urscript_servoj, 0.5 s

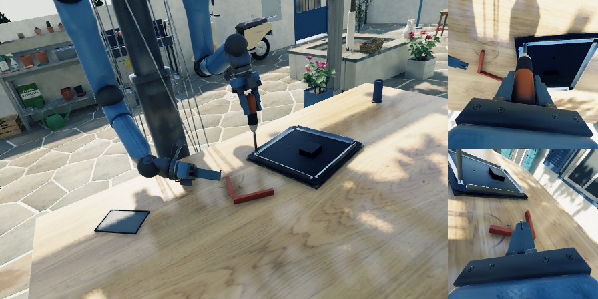R joints -6 -3 65 94 -48 26, 478 -8 831, 53 80 -27, 74 -28 62, 2. L joints -2 -14 129 -1 -101 1, 383 210 963, 24 1 -97, 1 100 1, 38. Torso joints 776. Base. Camera 1183 -272 1342, -80 35 -49, 47 87 -16
servoj([-0.0973, -0.0509, 1.1273, 1.6406, -0.8432, 0.4526]) # right
rq_move(250) # right
servoj([-0.0285, -0.2488, 2.2575, -0.0146, -1.7682, 0.0090]) # left
rq_move(152) # left
set_torso([0.776])
set_base([0.000, 0.000, 0.0000])

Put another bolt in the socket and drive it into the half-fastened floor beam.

servoj([-0.2743, -0.0289, 1.0859, 1.9068, -0.6267, 0.9318]) # right
rq_move(243) # right
servoj([-0.0293, -0.2489, 2.2611, -0.0149, -1.7714, 0.0097]) # left
rq_move(175) # left
set_base([0.000, 0.000, 0.0001])
